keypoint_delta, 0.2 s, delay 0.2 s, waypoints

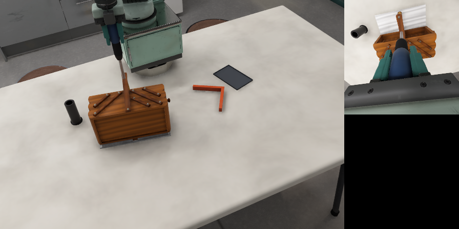R -234 575 947, 0 100 -1, 99 0 17, 34. Camera 920, -5 70 71, 100 8 0

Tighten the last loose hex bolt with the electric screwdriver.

R494506536533500508467500497
